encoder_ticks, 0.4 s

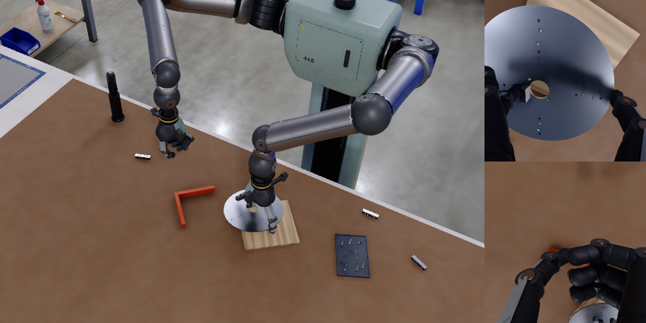R joints 113 59 -127 113 -70 5 -22, 468 -347 132, 0 0 -100, -95 31 0, 0, tips 0 -1 145, 23 11 108, 0 11 108, -23 11 108. L joints 101 3 -122 88 -59 14 58, 504 -11 79, -4 0 -100, 46 89 -2, 106, tips 0 64 145, 23 -87 141, 0 -60 147, -23 -87 141. Torso joints 719. Base. Camera 1501 451 1477, -60 -32 -73, -49 87 2
3339,2721,605,3329,1248,2102,1803,0,0,-1,145,23,11,108,0,11,108,-23,11,108,3198,2078,663,3052,1374,2209,2710,106,0,64,145,23,-87,141,0,-60,147,-23,-87,141,719,0,0,2048

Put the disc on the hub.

3339,2721,605,3329,1249,2101,1804,0,0,-1,145,23,11,108,0,11,108,-23,11,108,3218,2084,628,3058,1400,2231,2528,91,0,39,147,23,-88,141,0,-23,146,-23,-89,140,719,0,0,2048
